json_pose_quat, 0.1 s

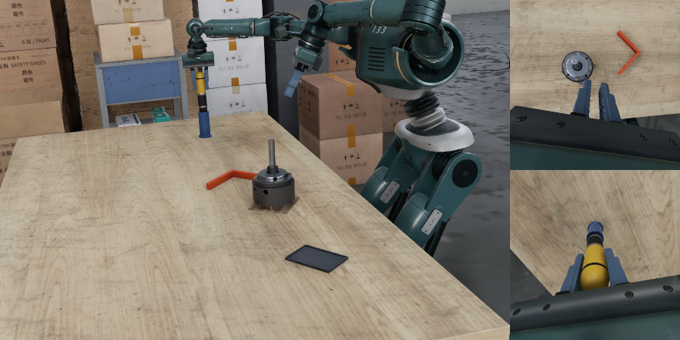R 542 -528 185, -1 1 -100, 98 -18 -1, 31. L 420 169 293, 42 -11 -90, -26 -96 0, 14. Base. Camera 896 1786 660, -21 -92 -32, -97 24 -6
{"right": {"position": [0.542, -0.528, 0.185], "rotation": [0.008, -0.768, -0.640, 0.001], "gripper": 0.031}, "left": {"position": [0.420, 0.169, 0.293], "rotation": [0.030, 0.966, -0.130, 0.221], "gripper": 0.014}, "base": [0.000, 0.000, 0.000]}

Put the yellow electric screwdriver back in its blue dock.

{"right": {"position": [0.544, -0.528, 0.187], "rotation": [0.005, -0.768, -0.640, -0.003], "gripper": 0.015}, "left": {"position": [0.421, 0.169, 0.292]}}
